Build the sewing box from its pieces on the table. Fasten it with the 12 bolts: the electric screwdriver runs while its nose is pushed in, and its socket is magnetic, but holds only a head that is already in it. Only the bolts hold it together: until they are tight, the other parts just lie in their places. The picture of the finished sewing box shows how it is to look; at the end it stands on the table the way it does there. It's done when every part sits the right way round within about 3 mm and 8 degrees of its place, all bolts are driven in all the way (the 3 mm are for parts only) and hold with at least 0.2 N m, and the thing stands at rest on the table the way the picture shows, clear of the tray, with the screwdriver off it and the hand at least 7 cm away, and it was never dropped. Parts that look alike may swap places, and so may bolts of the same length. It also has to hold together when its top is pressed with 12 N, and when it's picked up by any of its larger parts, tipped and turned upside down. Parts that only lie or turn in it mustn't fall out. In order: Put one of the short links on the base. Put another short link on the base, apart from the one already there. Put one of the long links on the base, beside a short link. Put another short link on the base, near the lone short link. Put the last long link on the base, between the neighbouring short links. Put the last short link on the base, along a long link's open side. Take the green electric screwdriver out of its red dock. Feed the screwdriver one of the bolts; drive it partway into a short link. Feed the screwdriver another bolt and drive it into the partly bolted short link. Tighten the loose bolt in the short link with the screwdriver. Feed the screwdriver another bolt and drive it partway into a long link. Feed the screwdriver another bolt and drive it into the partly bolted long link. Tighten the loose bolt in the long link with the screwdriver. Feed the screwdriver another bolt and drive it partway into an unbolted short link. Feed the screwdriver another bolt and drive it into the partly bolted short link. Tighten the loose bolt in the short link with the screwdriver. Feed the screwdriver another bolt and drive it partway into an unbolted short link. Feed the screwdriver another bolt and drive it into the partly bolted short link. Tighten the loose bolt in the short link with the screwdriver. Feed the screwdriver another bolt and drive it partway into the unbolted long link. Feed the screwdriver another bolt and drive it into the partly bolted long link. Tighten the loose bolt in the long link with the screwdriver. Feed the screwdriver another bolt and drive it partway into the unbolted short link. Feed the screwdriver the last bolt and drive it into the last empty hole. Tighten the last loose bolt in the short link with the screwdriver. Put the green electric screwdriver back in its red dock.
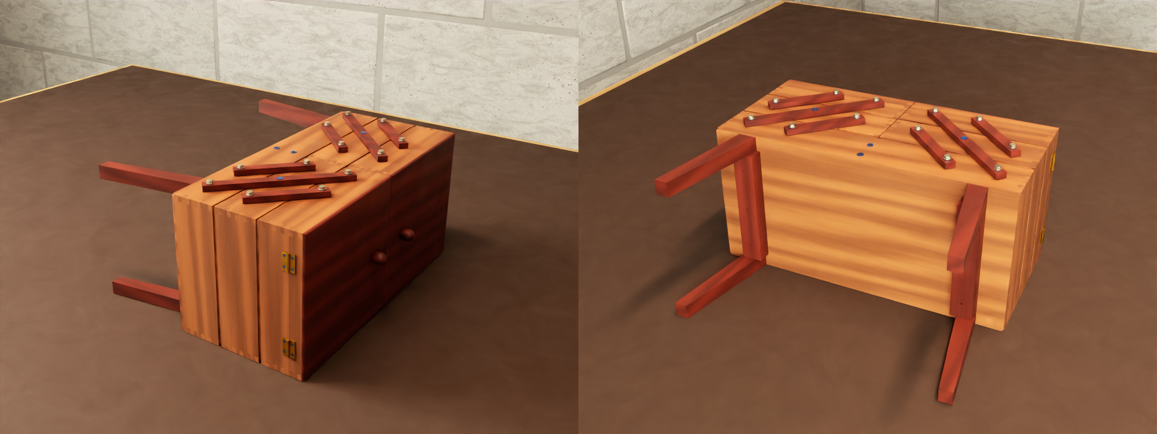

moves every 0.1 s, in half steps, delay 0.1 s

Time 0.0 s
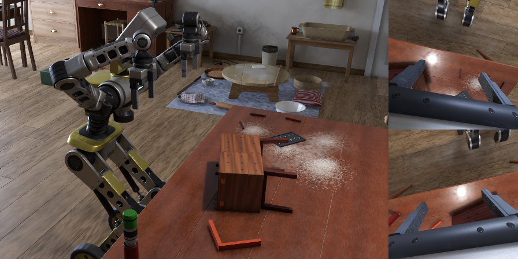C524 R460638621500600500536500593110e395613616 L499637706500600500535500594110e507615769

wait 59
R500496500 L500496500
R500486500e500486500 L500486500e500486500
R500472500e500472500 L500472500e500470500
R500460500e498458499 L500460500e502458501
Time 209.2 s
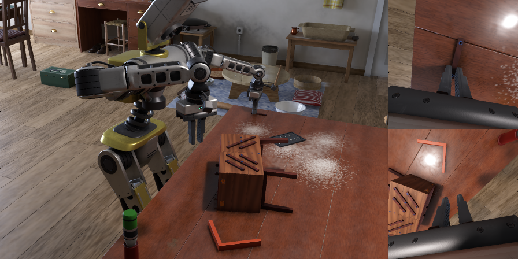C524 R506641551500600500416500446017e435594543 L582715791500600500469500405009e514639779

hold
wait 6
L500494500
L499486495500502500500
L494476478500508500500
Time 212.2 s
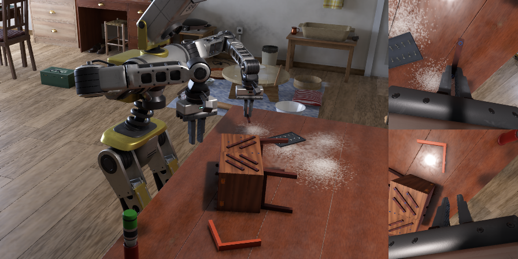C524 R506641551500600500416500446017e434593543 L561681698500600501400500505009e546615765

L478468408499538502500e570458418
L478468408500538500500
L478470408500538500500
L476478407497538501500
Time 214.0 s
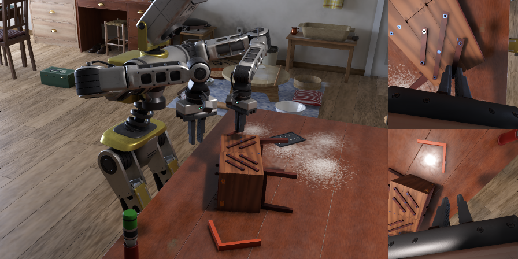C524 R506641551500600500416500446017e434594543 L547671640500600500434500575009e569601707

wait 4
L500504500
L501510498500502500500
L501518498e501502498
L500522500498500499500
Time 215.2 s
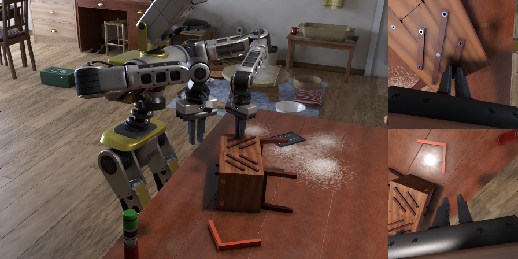C524 R506641551500600500416500446017e434594543 L547677640500600500435501576009e569602706

L500504500
L500504500
L501504498
L501504498
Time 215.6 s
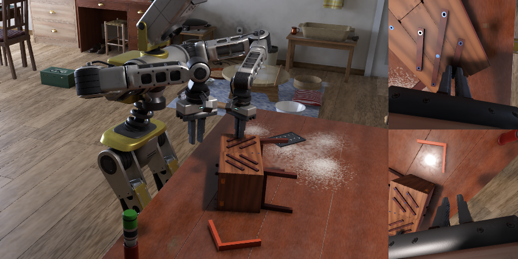C524 R506641551500600500416500446017e434594543 L547677640500600500435501576009e569603706

hold
hold
hold
hold
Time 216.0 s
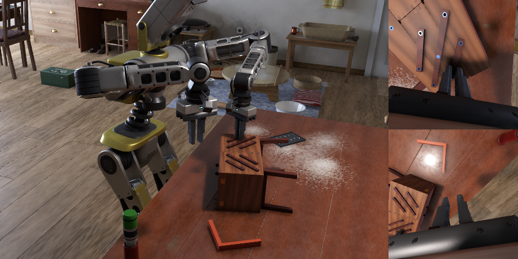C524 R506641551500600500416500446017e434594543 L547678640501600500435501576009e569603706

hold
hold
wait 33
R498502496500496500500 L500500500500500500515
R491504488500488500500 L500500500500500500508
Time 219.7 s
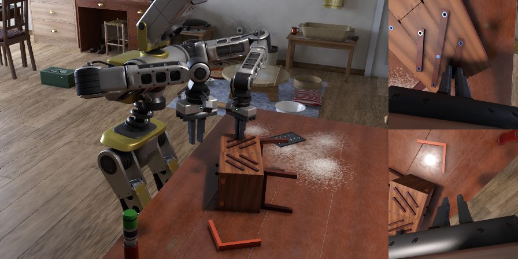C524 R506641551500600500416500446017e434594543 L547678640501600500435501576011e569603706

R480506474500474500500
R466508459500456500500 L499500502
R458512449501444498540 L499492502
R454516445501438498540e456530499 L501480503
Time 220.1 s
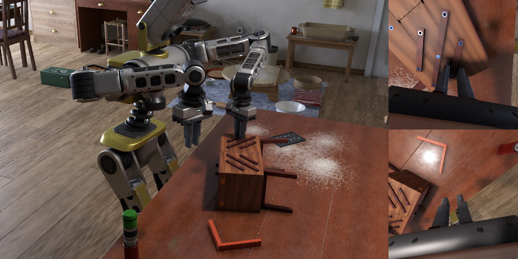C524 R500643545500600500432500427017e428600542 L547678640500600500435501576017e569603706

R453518442500436500540 L507466511
R450518440500434500516 L521454527
R450518440500434500500 L537448543
R454518440498436499500 L547446558502500501500
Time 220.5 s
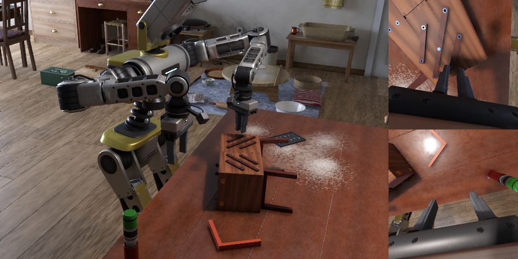C524 R490647532500600501473501404066e419607543 L550670644501600499435501576017e568599714

R458518442498438499500 L555448568
R456518441500436500500 L560452568
R455518438500434500500 L560454568e478496576
R459520436497434501500 L555454568
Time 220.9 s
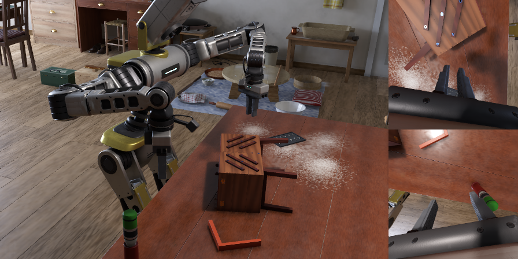C524 R480650519500600501520501402066e414612544 L562659658500600500435500576017e564598732

R458520438497434501500 L554454569
R455520438500434500500 L556456570
R454520440500436500500 L556456570
R454520445500438500500 L555456568
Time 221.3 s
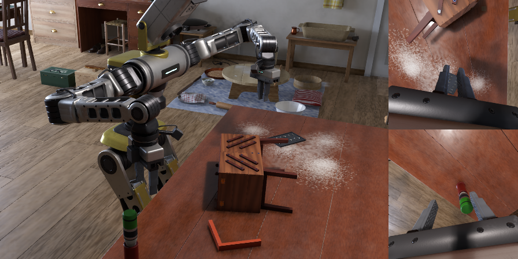C524 R471655505500600501563501422066e412614544 L574649673500600499435500576017e559600745

R460516453498446499500 L549462559e482500531
R473512468498462499500 L534472541
R484506479500478500500 L519484523
L508494510
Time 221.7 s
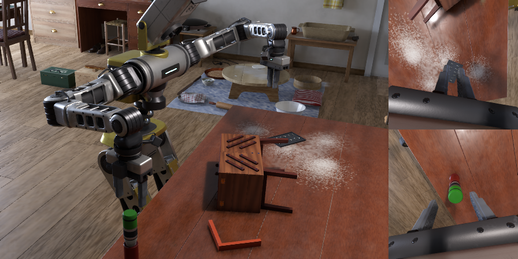C524 R464658497500600501585500448066e412615545 L582641684500600499435500576017e556600750

hold
R500500500
hold
hold
hold
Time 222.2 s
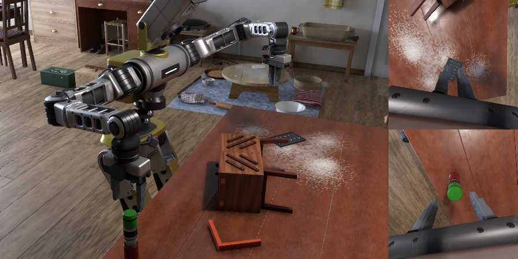C524 R463658496500600501586500450066e412615544 L583641685500600500435500576017e556600750

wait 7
R500502500
R500508500
R501516498
R499530497
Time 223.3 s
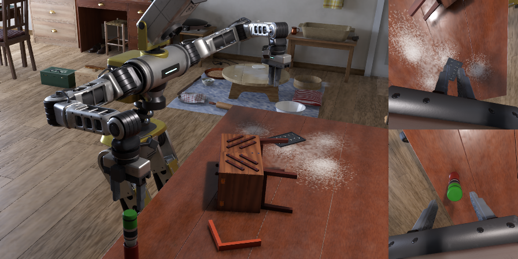C524 R463660496500600501586500450066e412615545 L583641685500600500435500576017e556600750

R499544497
R499554497
R498558499
R500560500
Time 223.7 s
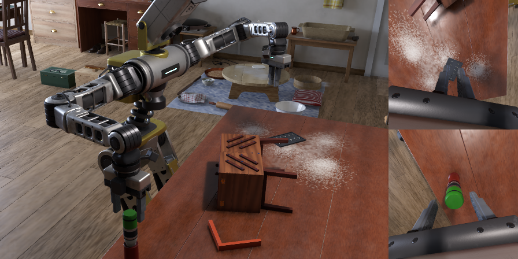C524 R463671495500600501586501450066e411617545 L583641685500600500435500576017e556600750

R502556501
R502544501
R502530501
R502516501
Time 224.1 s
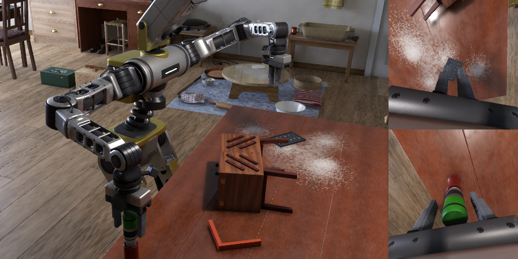C524 R463680495500600501587500450066e412617544 L583641685500600500435500576017e556600750

R501508503
hold
R500502500
R500500500500500500460
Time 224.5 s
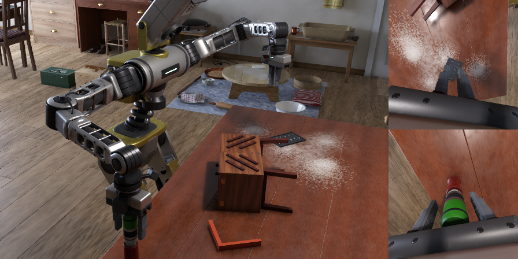C524 R463681496500600501586500450066e412618544 L583641685500600500435500576017e556600750

R500500500500500500460
R500500500500500500460
R497502501499500502463
hold
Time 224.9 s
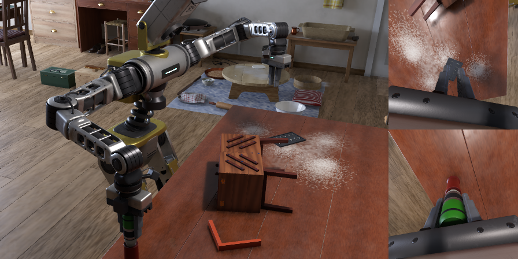C524 R464681495500600500587500450037e412618544 L583641685500600500435500576017e556600750

hold
R497500501502500501500
hold
hold
hold
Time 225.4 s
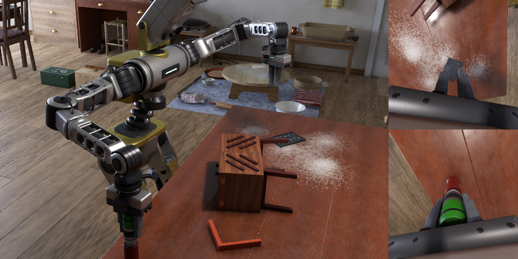C524 R464681495501600500587500450037e412618544 L583641685500600500435500576017e556600750

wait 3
R496498502
R496494502
R496482502
R497462501
R498438499
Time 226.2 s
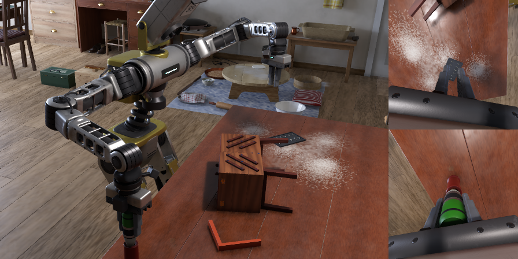C524 R463678496500600501587500450037e411617545 L583641685500600500435500576017e556600750

R501420498
R502412501
R502412501
R503422499
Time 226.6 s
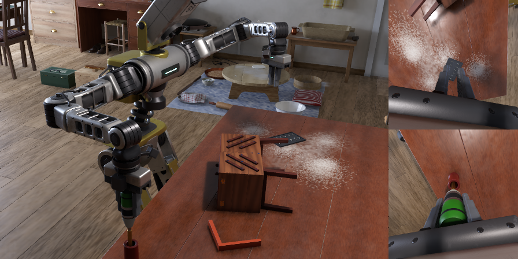C524 R463660496500600501586500450037e412616544 L583641685500600500435500576017e556600750

R503442499
R500464500
R500482500
hold
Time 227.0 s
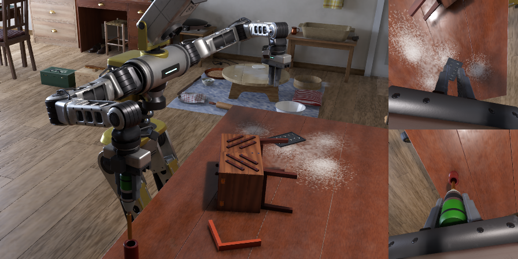C524 R464652495500600501586500450037e413614544 L583641685500600500435500576017e556600750

hold
hold
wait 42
L502506504500496500500
L506516510500488500500
